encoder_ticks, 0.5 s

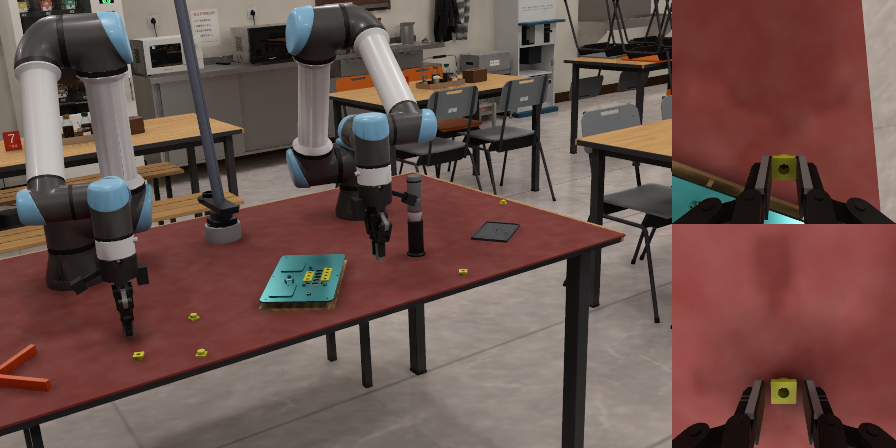R joints -17 8 134 142 90 84, 479 -408 792, 0 -1 -100, -98 19 0, 30. L joints 15 21 103 124 91 92, 582 146 858, 1 1 -100, 98 -22 0, 19. Camera 1955 -728 1427, -83 47 -30, 50 86 -6
1858,2141,3578,3668,3074,3007,30,2216,2287,3224,3460,3078,3096,19

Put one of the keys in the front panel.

1858,2141,3578,3668,3074,3007,30,2319,2310,3203,3460,3071,3753,13
